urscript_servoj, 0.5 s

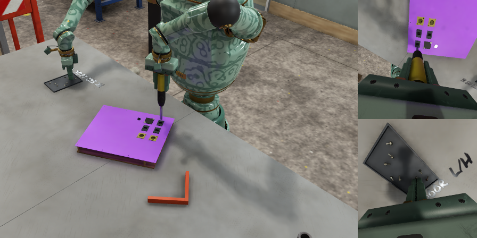R joints 87 73 -111 94 -115 68 39, 419 -463 15, -1 0 -100, -55 -83 0, 2. L joints 132 19 -125 128 122 -64 136, 345 82 199, -1 0 -100, 41 -91 0, 30. Torso joints 299. Base. Camera 1139 922 972, -57 -53 -63, -71 71 4
servoj([1.5106, 1.2764, -1.9450, 1.6386, -2.0067, 1.1788, 0.6760]) # right
rq_move(251) # right
servoj([2.3002, 0.3372, -2.1798, 2.2398, 2.1265, -1.1155, 2.3749]) # left
rq_move(186) # left
set_torso([0.299])
set_base([0.000, 0.000, 0.0000])

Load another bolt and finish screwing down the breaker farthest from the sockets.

rq_move(254) # right
servoj([2.2983, 0.3382, -2.1812, 2.2346, 2.1270, -1.1174, 2.3702]) # left
rq_move(209) # left
set_base([0.000, 0.000, 0.0001])
